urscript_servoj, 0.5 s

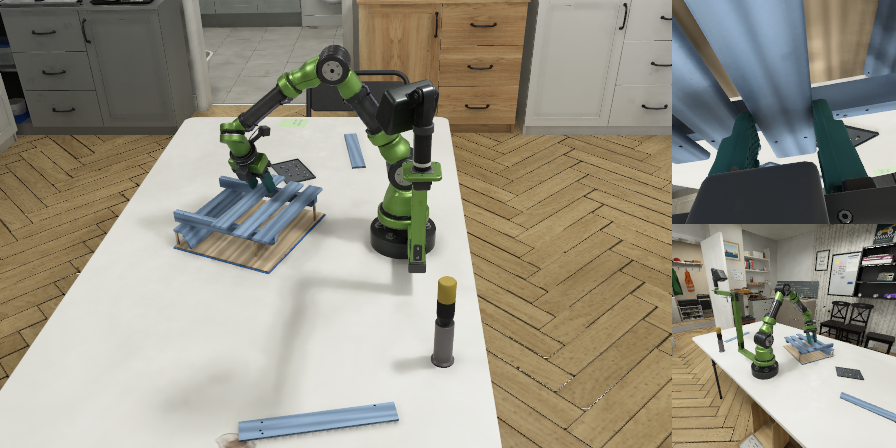R joints -5 27 -7 103 -47 75 -76, 381 -99 112, -18 -43 -88, 93 -38 0, 43. Camera 27 1501 971, 8 -85 -52, -100 -8 -3
servoj([-0.0833, 0.4676, -0.1177, 1.7958, -0.8171, 1.3081, -1.3313])
rq_move(139)

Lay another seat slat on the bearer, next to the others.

servoj([-0.0829, 0.4742, -0.1166, 1.8024, -0.8135, 1.2922, -1.3183])
rq_move(166)
